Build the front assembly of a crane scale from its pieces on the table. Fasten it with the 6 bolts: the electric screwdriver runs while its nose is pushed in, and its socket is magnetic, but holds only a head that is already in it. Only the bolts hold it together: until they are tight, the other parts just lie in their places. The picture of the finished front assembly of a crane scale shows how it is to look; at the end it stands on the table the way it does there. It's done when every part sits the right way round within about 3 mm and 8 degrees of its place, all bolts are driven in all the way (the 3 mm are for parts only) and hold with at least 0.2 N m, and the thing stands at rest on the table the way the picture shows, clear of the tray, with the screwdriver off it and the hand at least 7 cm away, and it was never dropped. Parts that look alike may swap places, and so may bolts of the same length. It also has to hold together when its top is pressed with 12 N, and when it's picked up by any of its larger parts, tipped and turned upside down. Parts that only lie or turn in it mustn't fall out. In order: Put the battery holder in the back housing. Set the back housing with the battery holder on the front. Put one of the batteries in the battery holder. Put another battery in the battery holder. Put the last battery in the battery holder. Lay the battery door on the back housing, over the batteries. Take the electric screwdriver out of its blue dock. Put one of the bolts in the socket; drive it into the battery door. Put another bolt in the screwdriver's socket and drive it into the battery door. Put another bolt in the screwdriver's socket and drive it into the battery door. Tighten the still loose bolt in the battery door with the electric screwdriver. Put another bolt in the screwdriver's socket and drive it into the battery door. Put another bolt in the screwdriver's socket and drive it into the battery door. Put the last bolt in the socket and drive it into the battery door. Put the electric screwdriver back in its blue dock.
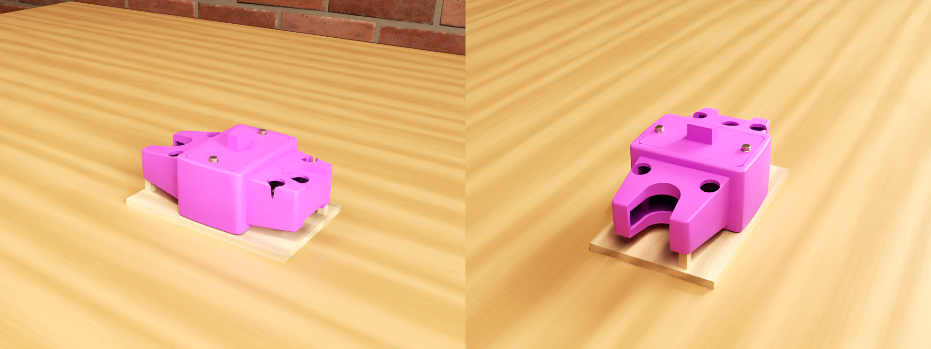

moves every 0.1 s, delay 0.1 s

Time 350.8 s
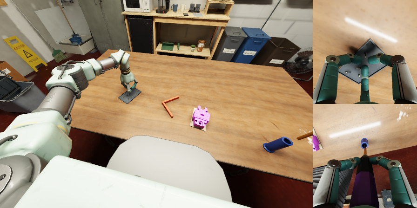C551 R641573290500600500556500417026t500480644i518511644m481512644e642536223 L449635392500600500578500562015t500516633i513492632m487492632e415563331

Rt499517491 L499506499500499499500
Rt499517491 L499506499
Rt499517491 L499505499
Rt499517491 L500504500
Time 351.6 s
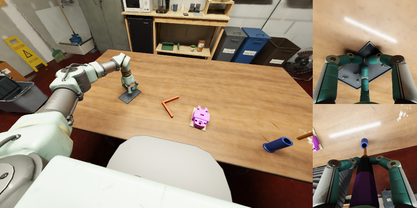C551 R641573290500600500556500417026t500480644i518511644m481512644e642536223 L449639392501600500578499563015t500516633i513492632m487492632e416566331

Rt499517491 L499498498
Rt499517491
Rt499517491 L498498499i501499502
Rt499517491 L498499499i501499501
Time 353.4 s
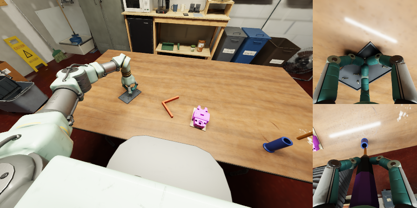C551 R641573291500600500556500417026t500480644i518511644m481512644e642536223 L449639392500600500578500563006t500512630i509495629m491495630e416566331

Rt499517491 L499498499m503501499
Rt499517491 L499498499500500500500t500498500i498501500m502501499
Rt499517491m534485475 Lt500498500i497501500m502501499
Rt499517491 Lt500497500i497502499m503501499
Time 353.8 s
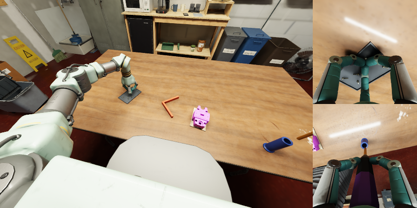C551 R641573290500600500556500417026t500480644i518511644m481512644e642536223 L449639392500600500578500563002t500510630i507496629m493496629e416566331

Rt499517491
Rt499517491 Lt500501502i502500502m498499502
Rt499517491 Lt500502502i503499503m497498503
Rt499517491 Li503499502m497498502
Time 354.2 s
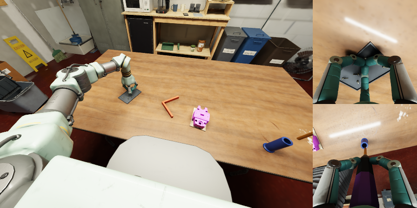C551 R641573290500600500556500417026t500480644i518511644m481512644e642536223 L449639392500600500578500563002t500510631i507495630m492496631e416566331

Rt499517491 L499500499t500501500i501499500m499500500
Rt499517491 L499501499t500499499i499500499m502501499
Rt499516491 L499502499t500500499i499500499m501501499
Rt499516491 L499502499t500499500m501501499
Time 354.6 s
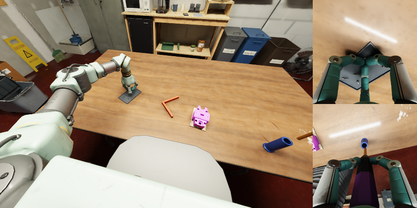C551 R641573290500600500556500417026t500480644i518511644m481512644e642536223 L449639392500600500578500563003t500510631i508495630m492495631e416566331

Rt499516491 L499503499
Rt499516491 Lt500501502i503499503m498499502
Lt500501501i501500502m500500501
Rt499516492 Lt500499500i499502500m503501499
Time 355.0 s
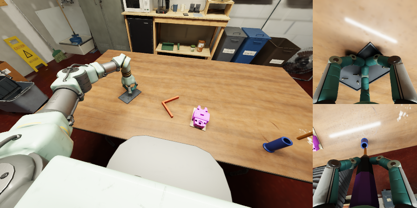C551 R641573291500600500556500417026t500480644i518511644m481512644e642536223 L449639393500600501578500563002t500509631i508495630m492496631e417566331

Rt499516492 Lt500497499i496503498m505503497
Rt499516492 Lt500498499i497502499m504502498
Rt499516492 Li498502499
Rt499516492m535484475 Li499501500m502501499
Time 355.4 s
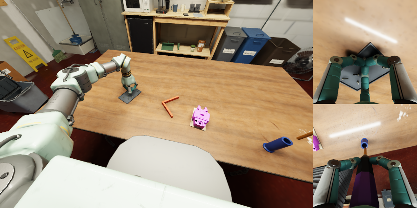C551 R641573291500600500556500417026t500480644i518511644m481512644e642536223 L449639393500600501577500563000t500509631i507495630m493496630e417566331

Rt499516492 Lt500499500
Rt499516492
Rt499516492
Rt499516492 L499503498
Rt499516492
Rt499516492i468490479m534485475
Rt499516492
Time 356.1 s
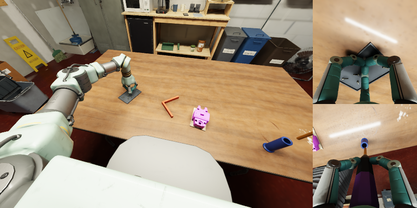C551 R641573291500600500556500417026t500480644i518511644m481512644e642536223 L449639393500600501577500563000t500509631i507495630m493496630e417566331

Rt499516492
Rt499516492m534485476
Rt499516492
Rt499516492
Rt499516492 Le504495502
Rt499516492
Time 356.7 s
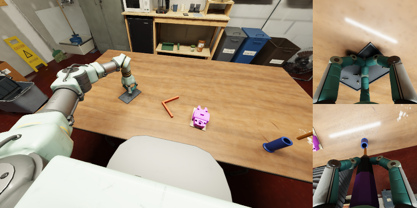C551 R641573291500600500556500417026t500480644i517511644m481512644e642536223 L449639393500600501577500563000t500509631i507495630m493496630e416566331

Rt499516492
Rt499516492
Rt499516492 Li498502499
Rt499516492 L499502498
Rt499516492 L499500498
Rt499516492 L499499497
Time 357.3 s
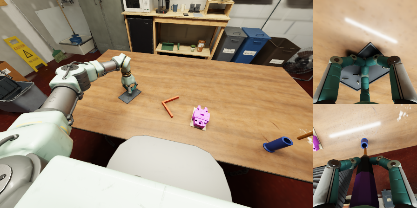C551 R640572287500600500555500417026t500480644i517511644m481512644e640535220 L449638390500600501578500563000t500509631i507496630m493496631e416563330

Rt499516492 L499498497
Rt499516492 L499497497m503501499
Rt499516492
Rt499516492 L499497498
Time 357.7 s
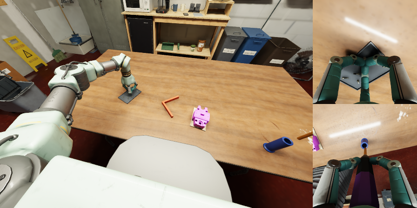C551 R640572287500600500555500417026t500480644i517511644m481512644e640535219 L449638390500600500578500563000t500509631i507496631m493496631e416562329

Rt499516492 Lt500498499
Rt499516492
Rt499516492 L500497499
Rt499516492 L499495499
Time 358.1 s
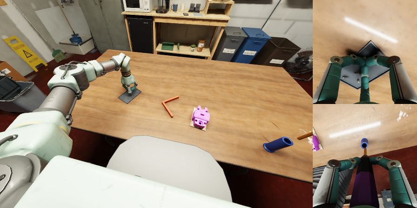C551 R640572287500600500555500417026t500480644i517511644m481512644e640535219 L449637389500600500578500563000t500508631i507496631m494496631e415562329

Rt499516492 L499491499
Rt499516492 L498487499
Rt499516492 L498485499
Rt499516492 L499486498
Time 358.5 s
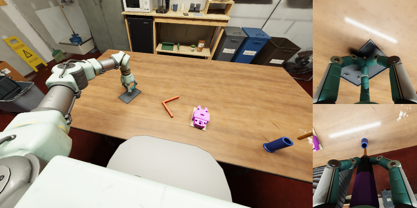C551 R640572287500600500555500417026t500480644i517511644m481512644e640535219 L449634390500600500578500563000t500508631i507496631m494496631e415561329

Rt499516492 L499490498
Rt499516492
Rt499516492
Rt499516492
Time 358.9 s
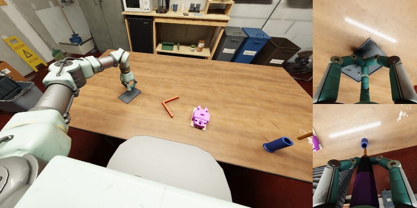C551 R640572287500600500555500417026t500480644i517511644m481512644e640535219 L449631389500600500578500563000t500508631i507496631m494496631e414559329

Rt499516492
Rt499516492
Rt499516492
Rt499516492
Rt499516492
Rt499516492
Rt499516492
Rt499516492
Rt499516492
Rt499515492
Rt499515492m535485475
Rt499515492
Rt499516493i469489480
Rt499515493
Rt499515493
Rt499516492
Rt499516492
Rt499515492
Rt499515492
Rt499515492
Rt499515492
Rt499515492
Rt499515492
Rt499515492
Rt499515492
Rt499515492
Rt499515492
Rt499515492
Rt499515492
Rt499515492
Rt499515492
Rt499515492i469490479
Rt499515492
Rt499515492
Rt499515493
Rt499515493
Rt499515493
Rt499515492
Rt499515492
Rt499515492
Rt499515492
Rt499515493
Rt499515493
Rt499515493
Rt499515492
Rt499515492
Rt499515492
Rt499515493i469490480
Rt499515493
Rt499515493
Rt499515492
Rt499515492
Rt499515492
Rt499515493
Rt499515493
Rt499515493
Rt499515493
Rt499515492
Rt499515492
Rt499515492
Rt499515493
Rt499515493m535486476
Rt499515493
Rt499515493
R497493499t499515492m535485475 L499498499
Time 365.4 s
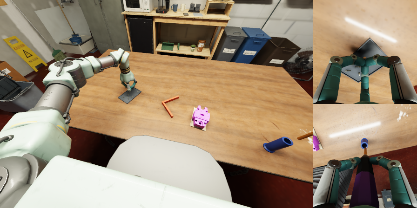C551 R640572287500600500555500417026t500480644i518511644m481512644e640535219 L449631389500600500578500563000t500508631i507496631m494496631e414559329

R494487500500500501500t499515492 L499497499
R487480503500499503500t499515492 L499493500
R478476507500499505500t499515493m534485476 L499489499
R466478512500498506500t499515493 L501484497500502499500
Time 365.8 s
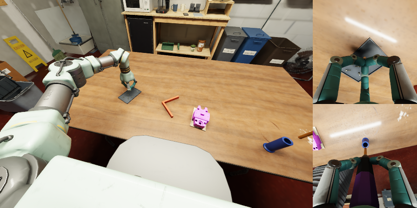C551 R638569287498600500555501417026t500480644i518511644m481512644e640533220 L449630389500600500578500563000t500508631i507496631m494496631e414558329

R456484517500498507500t499515493 L504480494500504498500
R449491521500498508500t499515492m535485475 L510478488501509495500
R446496524500499508500t499515492 L517478480502515492500
R445498524500499508500t499515492 L525479471503521489500
